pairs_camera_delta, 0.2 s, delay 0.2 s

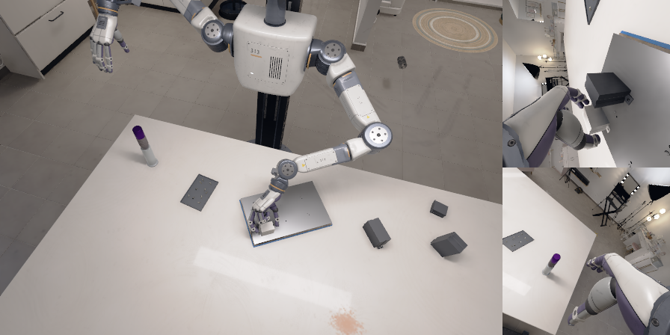R -468 -380 991, -2 56 83, -29 79 -54, 96, tips 15 -12 123, 21 106 124, 4 106 125, -13 107 122, -28 104 102. L 54 212 1028, 18 96 21, 96 -21 16, 64, tips 15 -7 124, 24 -86 126, 6 -86 126, -10 -41 65, -21 -39 59. Base. Camera 1784, 2 -56 -83

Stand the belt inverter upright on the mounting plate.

R: position x=+0 y=+0 z=+0 | L: position x=+21 y=-26 z=-34 rotation rx=+5.7 ry=-2.8 rz=+0.8 grip=+2 thumb thumb_x=+0 thumb_y=+0 thumb_z=+0 index index_x=+0 index_y=-1 index_z=+0 middle middle_x=+0 middle_y=-1 middle_z=+0 ring ring_x=+0 ring_y=+1 ring_z=+1 little little_x=+0 little_y=+0 little_z=-1 | base forward=+0 left=+0 turn_left=+0.0
